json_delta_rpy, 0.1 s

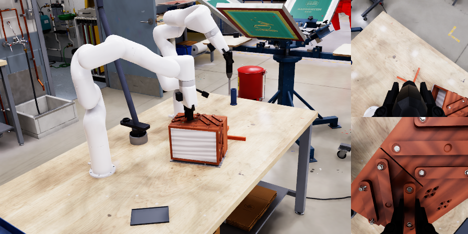R 351 0 230, 0 0 -100, 87 -50 0, 16. L 400 300 433, 39 31 -87, 63 -78 0, 34. Camera 1299 -1315 907, -57 73 -39, 80 59 -7

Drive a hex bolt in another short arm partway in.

{"right": {"position": {"x": -0.7, "y": 0.4, "z": 0.0}, "rotation": {"roll": 0.0, "pitch": 0.0, "yaw": 0.6}, "grip": 0.00}, "left": {"grip": 0.00}}
